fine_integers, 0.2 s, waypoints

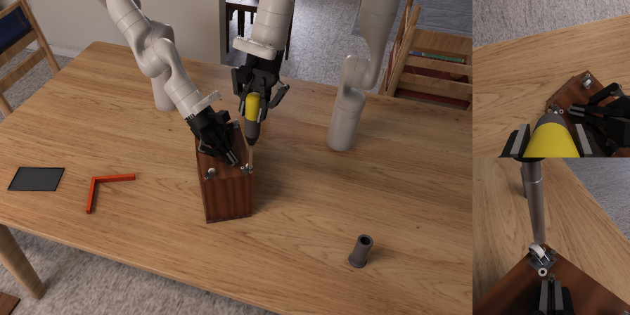R 445 57 209, 26 70 -67, 94 -35 0, 2. L 459 121 396, 29 -9 -95, -23 -97 2, 37. Camera 1150 309 967, -67 -22 -71, -32 95 1
44484,5733,20870,-20588,-14330,-9144,203,45928,12096,39569,30326,-3453,4638,3693

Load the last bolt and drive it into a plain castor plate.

44527,4830,22188,-20629,-14347,-9130,0,45964,11948,39998,30207,-3471,4571,2544
